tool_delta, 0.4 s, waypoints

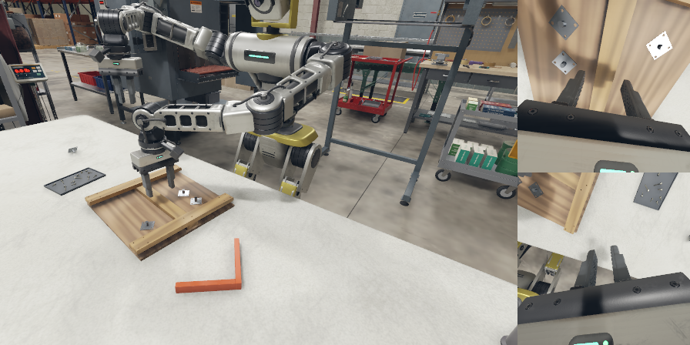R -401 220 842, 0 100 0, -100 0 0, 22. L -264 420 651, 0 100 0, -68 0 -74, 57. Base. Camera 481, 2 48 88, 100 -4 0

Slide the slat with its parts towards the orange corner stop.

R500500500 L498504540499500497500 B500500500
